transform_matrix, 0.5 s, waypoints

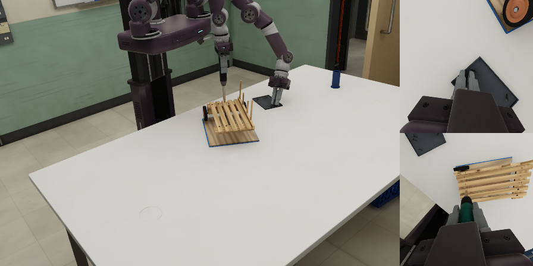R 333 -19 251, 1 2 -100, 70 -71 -1, 31. L 465 222 20, 3 -50 -87, -100 -7 0, 9. Base. Camera 1249 -1344 794, -56 69 -47, 80 60 -8
right matrix: 0.711 0.703 0.006 0.333 0.703 -0.711 0.015 -0.019 0.015 -0.007 -1.000 0.251; gripper: 0.031
left matrix: 0.061 -0.998 0.034 0.465 -0.863 -0.070 -0.500 0.222 0.501 0.001 -0.865 0.020; gripper: 0.009
base: 0.000 0.000 0.000

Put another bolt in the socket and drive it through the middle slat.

right matrix: 0.711 0.704 0.007 0.333 0.703 -0.711 0.016 -0.019 0.016 -0.006 -1.000 0.249; gripper: 0.021
left matrix: 0.060 -0.998 0.035 0.465 -0.863 -0.070 -0.500 0.222 0.501 0.000 -0.866 0.020; gripper: 0.010
